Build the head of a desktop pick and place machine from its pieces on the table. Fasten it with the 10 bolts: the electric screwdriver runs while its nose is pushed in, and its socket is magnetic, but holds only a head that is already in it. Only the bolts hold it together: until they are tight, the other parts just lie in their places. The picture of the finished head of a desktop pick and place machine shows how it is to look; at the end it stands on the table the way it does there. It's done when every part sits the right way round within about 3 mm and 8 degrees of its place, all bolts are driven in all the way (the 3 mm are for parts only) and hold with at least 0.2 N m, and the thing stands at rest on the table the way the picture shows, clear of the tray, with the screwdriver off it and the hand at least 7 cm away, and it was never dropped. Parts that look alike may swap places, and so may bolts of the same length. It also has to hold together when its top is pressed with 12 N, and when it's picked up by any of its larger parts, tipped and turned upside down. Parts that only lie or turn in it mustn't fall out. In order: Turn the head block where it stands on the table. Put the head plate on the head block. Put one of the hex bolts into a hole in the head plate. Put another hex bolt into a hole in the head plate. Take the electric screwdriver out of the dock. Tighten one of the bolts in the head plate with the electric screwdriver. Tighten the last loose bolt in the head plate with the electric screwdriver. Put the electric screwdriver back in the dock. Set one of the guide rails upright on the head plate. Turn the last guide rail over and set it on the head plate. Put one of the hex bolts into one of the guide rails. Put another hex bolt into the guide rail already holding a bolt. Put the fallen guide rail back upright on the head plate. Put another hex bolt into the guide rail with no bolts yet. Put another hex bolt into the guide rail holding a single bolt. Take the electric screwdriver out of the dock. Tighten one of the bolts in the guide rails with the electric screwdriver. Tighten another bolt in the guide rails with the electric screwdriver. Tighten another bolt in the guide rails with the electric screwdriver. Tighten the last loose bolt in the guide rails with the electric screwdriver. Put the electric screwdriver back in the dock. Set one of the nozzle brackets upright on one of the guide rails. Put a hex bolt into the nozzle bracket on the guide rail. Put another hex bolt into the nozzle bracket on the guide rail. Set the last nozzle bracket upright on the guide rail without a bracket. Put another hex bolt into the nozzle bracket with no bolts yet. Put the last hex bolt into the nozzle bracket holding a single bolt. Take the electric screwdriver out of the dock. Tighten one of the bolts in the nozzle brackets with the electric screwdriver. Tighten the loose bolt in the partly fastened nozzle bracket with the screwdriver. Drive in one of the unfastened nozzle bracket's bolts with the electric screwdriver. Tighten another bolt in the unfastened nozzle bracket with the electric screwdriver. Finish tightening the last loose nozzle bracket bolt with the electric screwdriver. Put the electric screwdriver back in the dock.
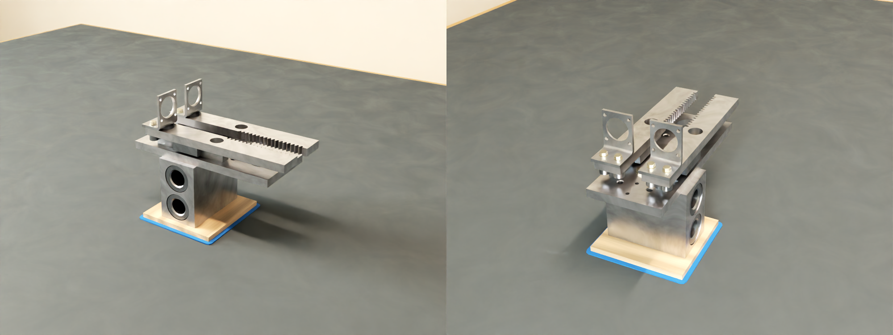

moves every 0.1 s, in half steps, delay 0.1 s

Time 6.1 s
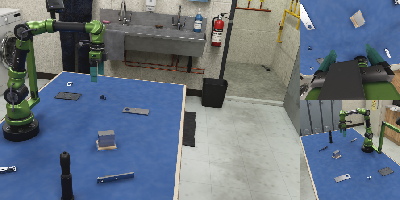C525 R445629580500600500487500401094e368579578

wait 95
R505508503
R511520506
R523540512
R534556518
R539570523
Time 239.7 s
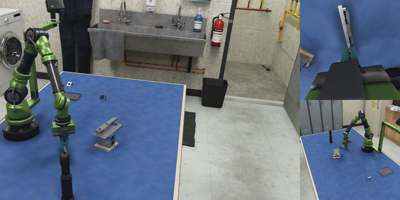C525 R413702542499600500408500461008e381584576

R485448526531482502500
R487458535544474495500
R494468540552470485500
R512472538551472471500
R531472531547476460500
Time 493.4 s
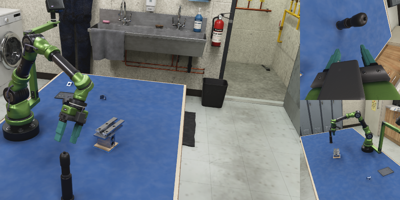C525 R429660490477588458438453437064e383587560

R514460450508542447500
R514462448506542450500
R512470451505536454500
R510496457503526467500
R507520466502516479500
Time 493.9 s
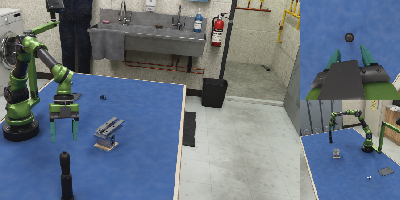C525 R432651477506594467407494465064e378586554

R504524479
R501514494
hold
hold
R500500500
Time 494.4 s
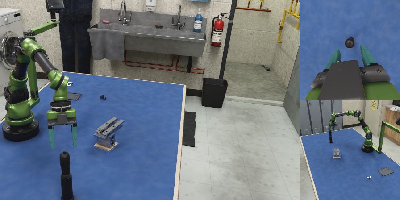C525 R433655473510594467405500469064e378587551

hold
hold
hold
hold
hold
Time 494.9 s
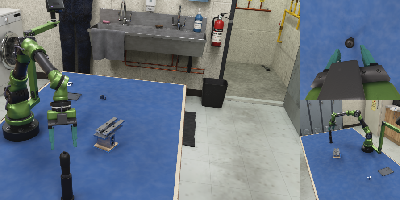C525 R433655473510594467405500469064e378587551

hold
hold
hold
hold
hold
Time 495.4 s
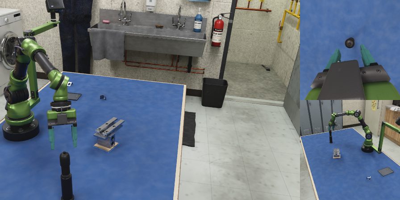C525 R433655473510594467405500469064e378587551

hold
hold
hold
hold
R502508498
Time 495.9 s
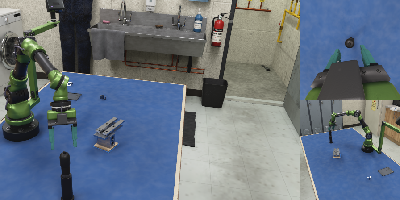C525 R433655473510594467405500469064e378587551

R503520493
R504536489
R507552484
R509558482
R507556482e511518473
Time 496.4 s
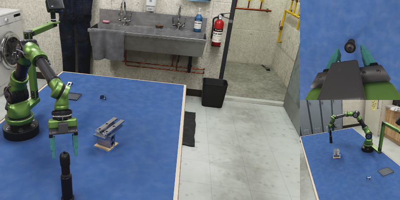C525 R434664470510594467405499469064e380590548

R505546485
R502534487
R503524493
R501516496
R502510498
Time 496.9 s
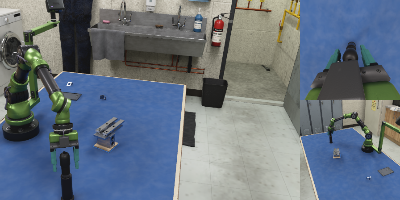C525 R435674467510594467405500469064e383594543

R500504498
hold
hold
R500498500500500498460
R500500500500500500460
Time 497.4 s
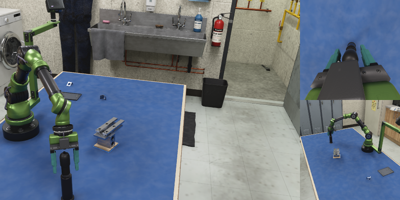C525 R435675467511594467405500469064e383594543

R500500500500500500460
R500500500500500500460
R500500500500500500460
R500500500500500500490
R500500500500500500490
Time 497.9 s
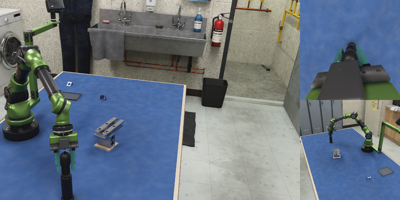C525 R435675467511594467405500469040e383594543

R500500500500500500490
hold
hold
hold
hold
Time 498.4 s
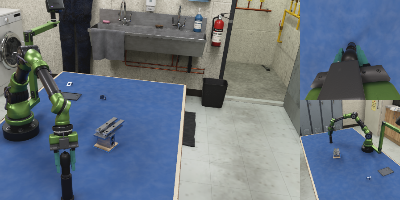C525 R435675467511594467405500469040e383594543

hold
hold
hold
hold
hold
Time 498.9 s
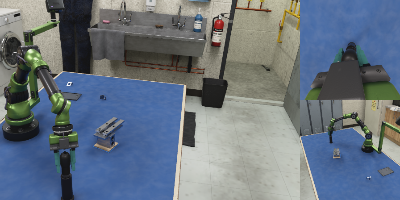C525 R435675467511594467405500469040e383594543

hold
hold
hold
hold
hold
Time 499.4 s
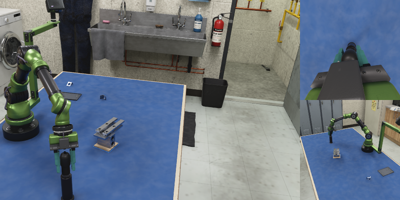C525 R435675467511594467405500469040e383594543

hold
hold
hold
hold
hold
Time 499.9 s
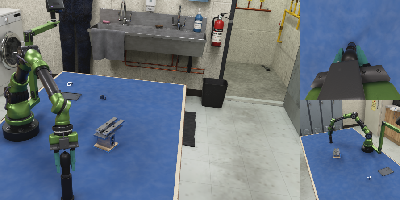C525 R435675467511594467405500469040e383594543

hold
hold
hold
hold
hold
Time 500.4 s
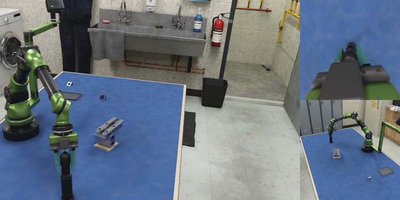C525 R435675467511594467405500469040e383594543

hold
hold
hold
hold
hold
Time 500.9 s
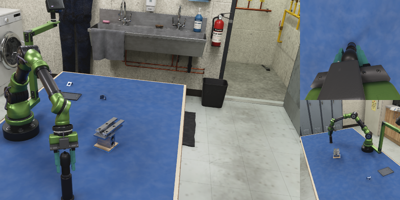C525 R435675467511594467405500469040e383594543

hold
hold
hold
hold
hold
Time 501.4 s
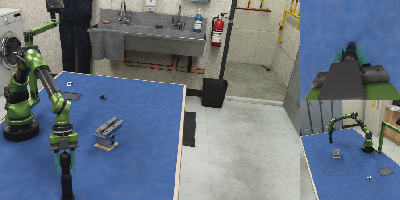C525 R435675467511594467405500469040e383594543

hold
hold
hold
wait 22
R500496500
R500486500
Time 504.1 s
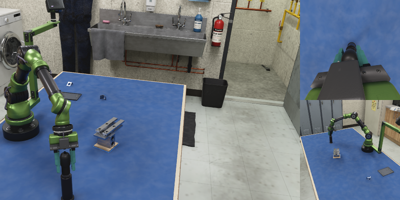C525 R435675467511594467405500469040e383594543

R500474500
R502462498
R500448498
R498430500
R500416500
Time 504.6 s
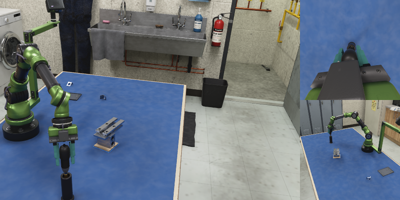C525 R435663467510594467405500469040e381592545

R502410500
R506416507
R514426520500498500500
R531446541502496500500
R552472563502494500500
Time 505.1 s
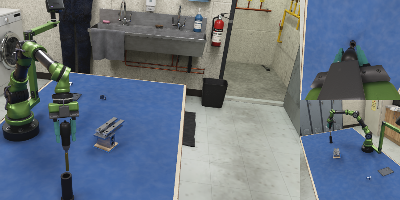C525 R438643471511594468405500468040e381590548

R561492579502494500500
R558498586502494502500
R555498589504492499500
R553500591504492499500
R547498592502492500500
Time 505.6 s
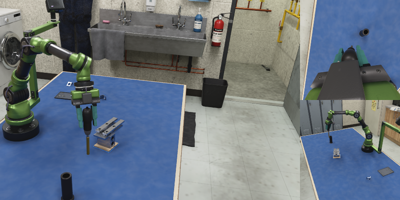C525 R454642494513595471408501462040e383588557

R541496594500492502500
R536494595500492500500
R532494598502492500500
R530496598500492500500
R528496596500492500500
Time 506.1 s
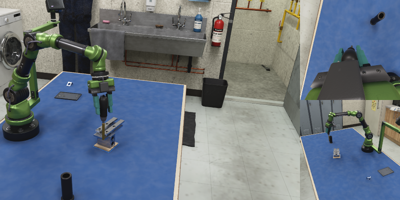C525 R464641521515595472411501455040e383585566

R523496595500492500500
R518494598500492500500
R512494602498492500500
R509496602498490500500
R506504601498490498500
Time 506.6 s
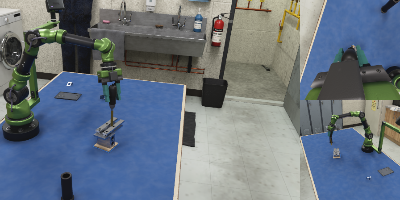C525 R468640548517595472415500448040e381584574

R501512596498492498500
R498524572498494500500
R498536541500496500500
R499534516
R499520504
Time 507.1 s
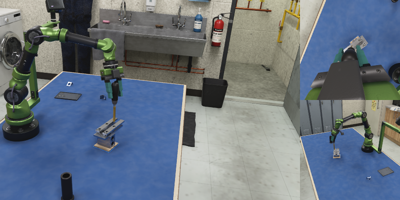C525 R468646564519594472417500444040e380583578

R498508498
hold
hold
R500498500
hold
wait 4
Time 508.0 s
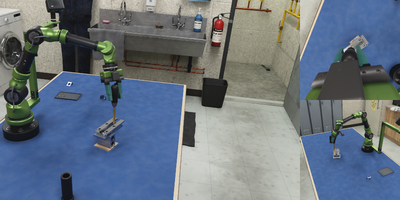C525 R468648564519594472417500444040e380583578

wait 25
R500504500
R498510502500500498500
R496514503
R498512502
R500510502
R500506500
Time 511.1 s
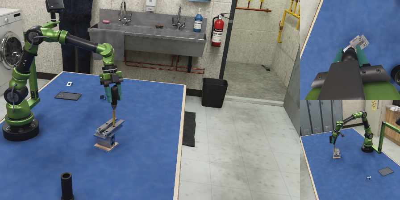C525 R468651564520594472417501444040e380583578

R500504500
hold
hold
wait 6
R500498498
R500500498
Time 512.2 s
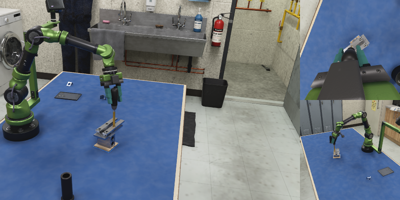C525 R468652564520594472417501444040e380583578

hold
R498502500
hold
hold
R500500500
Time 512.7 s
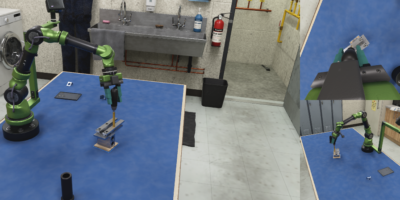C525 R468653564520594472417501444040e380583578

hold
R500500502
hold
hold
R498500500502500500500
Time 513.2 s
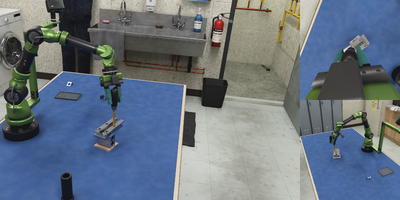C525 R468653564520594472417501444040e380583578

hold
hold
hold
hold
R500500500500498500500
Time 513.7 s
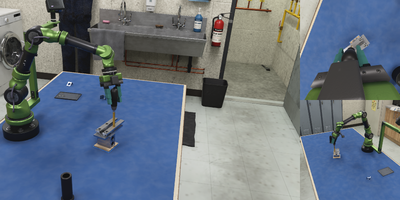C525 R467653564520594472417501444040e380583578

R500500502500488500500
R502502502500478500500
R502500502500472502500
R500500502500470502500
R500500502502472500500
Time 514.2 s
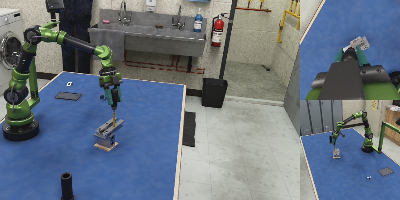C525 R468653564525594476428501430040e378582578

R500502500502472500500
R500502502500472500500
R501502504500472502500
R500502502500472502500
R500502500500472500500
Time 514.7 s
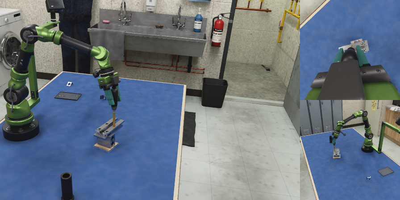C525 R468653565530594483449501414040e375581576

R500502502500472500500
R500502502500470502500
R498502500500472502500
R498502500500472500500
R498502500500472502500
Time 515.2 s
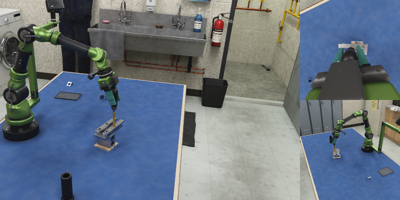C525 R468653565535594493477501403040e373581574

R500502500500472502500
R500502502500472502500
R500500502500474500500
R500502500500484500500
R500502500
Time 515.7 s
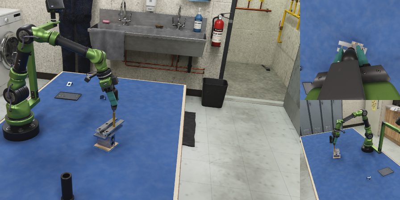C525 R468653565535594501500501400040e373581572

hold
R500502500498500502500
hold
hold
R498502500
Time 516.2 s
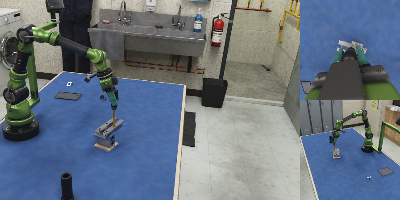C525 R468653566535594501501501400040e373581572

hold
hold
R500502500
hold
R500502500500508500500
